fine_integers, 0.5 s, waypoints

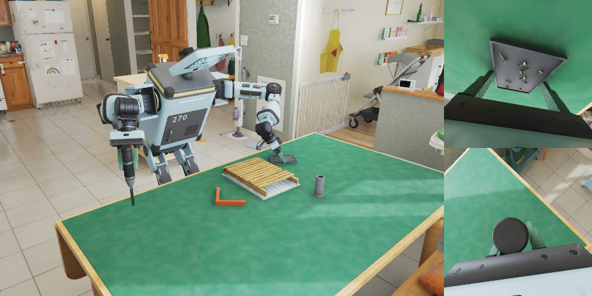R 663 -597 300, 40 -24 -88, -51 -86 0, 36. L 506 373 19, 31 45 -84, -82 57 0, 96. Base. Camera 1716 -1017 804, -73 57 -37, 62 78 0
66313,-59732,29964,28245,-7794,7021,3647,50579,37255,1854,-12118,23079,3625,9577,0,0,0

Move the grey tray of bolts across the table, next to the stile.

66199,-59682,30147,28184,-7766,7042,2637,50545,37155,1931,-12205,23114,3644,8576,-14,7,3
